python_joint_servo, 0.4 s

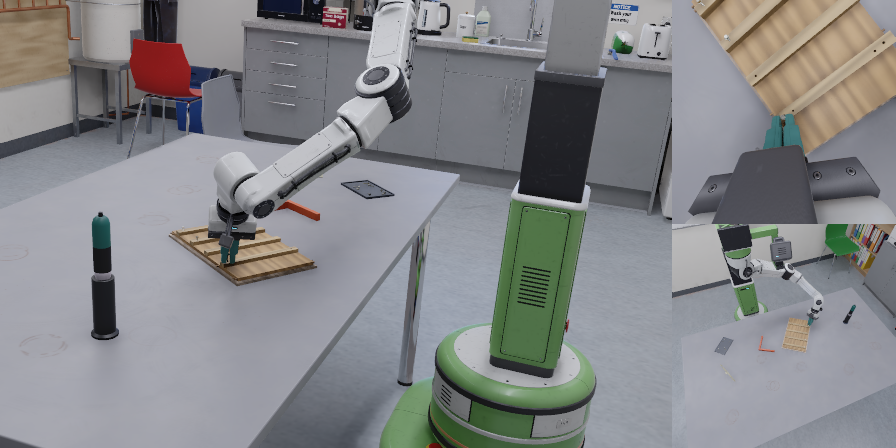R joints -111 65 114 58 -106 -64 118, 523 428 45, 25 -35 -90, -87 -50 -5, 6. Torso joints 538. Base. Camera -172 1807 682, 30 -89 -34, -94 -34 7
arm.servo_j([-1.937, 1.129, 1.993, 1.018, -1.852, -1.121, 2.065])
arm.gripper.move(0.006)
torso.move(0.538)
base.move(0.000, 0.000, 0.000)

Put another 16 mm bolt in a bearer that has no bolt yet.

arm.servo_j([-1.942, 1.133, 1.993, 1.031, -1.848, -1.122, 2.057])
arm.gripper.move(0.005)
